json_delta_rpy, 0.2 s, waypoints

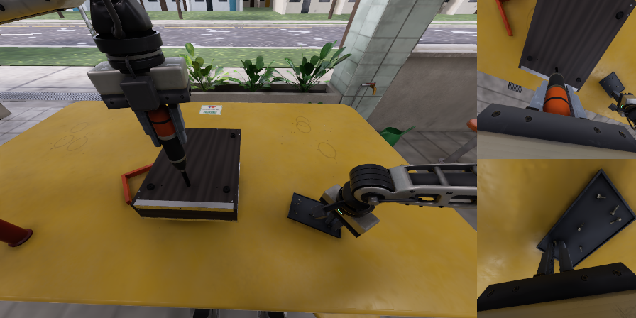R 313 -273 16, 5 -9 -99, 89 46 0, 10. L 356 127 294, 1 -1 -100, 17 -99 1, 34. Base. Head 0 45. Camera 121 0 474, 71 0 -71, 0 -100 0

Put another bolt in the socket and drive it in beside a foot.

{"right": {"position": {"x": 0.3, "y": 0.2, "z": -2.0}, "rotation": {"roll": 0.1, "pitch": 0.0, "yaw": 0.0}}, "left": {"position": {"x": 0.3, "y": -0.2, "z": -3.3}, "rotation": {"roll": 0.4, "pitch": 0.3, "yaw": 0.0}, "grip": 0.22}, "base": {"forward": -0.2, "left": 0.0, "turn_left": 0.0}, "head": {"pan": 0.1, "tilt": 0.0}}
